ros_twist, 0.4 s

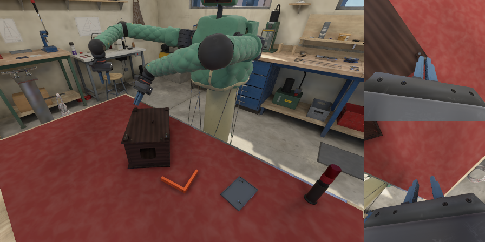R 675 -436 1042, 0 0 -100, 70 -71 0, 30. L 656 -155 976, 62 -1 -79, -1 -100 1, 6. Base. Camera 1141 603 1434, -63 -53 -56, -65 76 1

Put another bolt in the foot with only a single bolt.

right_twist: {linear: {x: 0.000, y: 0.000, z: 0.000}, angular: {x: 0.00, y: 0.00, z: 0.00}}
right_gripper: {position: 0.030}
left_twist: {linear: {x: 0.001, y: 0.001, z: -0.018}, angular: {x: 0.00, y: 0.00, z: 0.00}}
left_gripper: {position: 0.000}
cmd_vel: {linear: {x: 0.000, y: 0.000}, angular: {z: 0.000}}
